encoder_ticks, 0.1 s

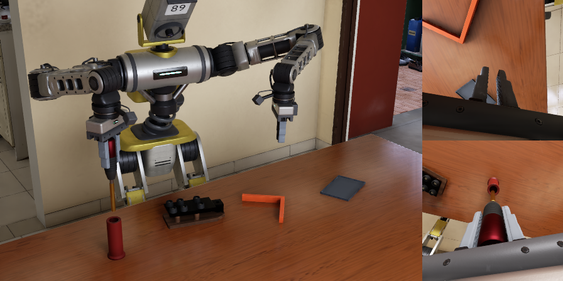R joints 106 45 -91 69 -83 104 -14, 528 -322 280, 0 0 -100, 62 -78 0, 32. L joints 126 64 -125 121 -77 80 -58, 369 266 180, 0 -2 -100, -94 34 -1, 15. Torso joints 362. Base. Camera 1903 -668 916, -84 38 -39, 41 91 0
3258,2561,1010,2828,1106,3230,1888,32,3478,2772,628,3423,1169,2955,1384,15,362,0,0,2048

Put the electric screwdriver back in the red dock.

3258,2559,1010,2822,1103,3231,1878,22,3481,2769,626,3427,1161,2963,1389,15,362,0,0,2048
